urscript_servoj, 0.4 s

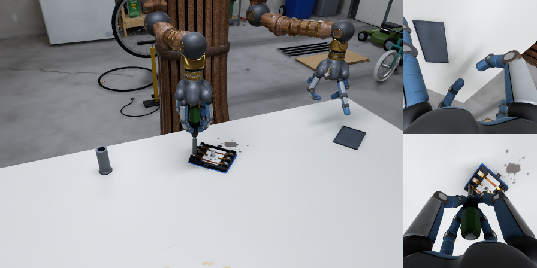R joints 13 -4 -13 105 -1 -98 -35, 519 -235 149, 4 -1 -100, 82 57 3, 26, tips 0 -23 177, 24 0 178, 0 24 178, -22 0 179. L joints 29 -4 -11 101 -1 -98 62, 491 369 127, 0 0 -100, -16 -99 0, 46, tips 0 33 163, 146 0 158, 0 -33 163, -146 0 157. Torso joints 627. Base. Camera 1401 -571 745, -77 32 -56, 38 93 1
servoj([0.2277, -0.0675, -0.2338, 1.8252, -0.0255, -1.7180, -0.6027]) # right
rq_move(220) # right
set_thumb([0.000, -0.023, 0.177]) # right
set_index([0.024, 0.000, 0.178]) # right
set_middle([0.000, 0.024, 0.178]) # right
set_ring([-0.022, 0.000, 0.179]) # right
servoj([0.5111, -0.0647, -0.1946, 1.7713, -0.0126, -1.7040, 1.0904]) # left
rq_move(194) # left
set_thumb([0.000, 0.033, 0.163]) # left
set_index([0.146, 0.000, 0.158]) # left
set_middle([0.000, -0.033, 0.163]) # left
set_ring([-0.146, 0.000, 0.157]) # left
set_torso([0.627])
set_base([0.000, 0.000, 0.0000])

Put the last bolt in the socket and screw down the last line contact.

servoj([0.2281, -0.0685, -0.2326, 1.8133, -0.0251, -1.7059, -0.6038]) # right
rq_move(240) # right
set_thumb([-0.001, 0.003, 0.161]) # right
set_index([-0.012, 0.000, 0.155]) # right
set_middle([0.000, -0.014, 0.152]) # right
set_ring([0.015, -0.001, 0.153]) # right
servoj([0.5109, -0.0637, -0.1950, 1.7706, -0.0127, -1.7042, 1.0908]) # left
set_base([0.000, 0.000, 0.0002])
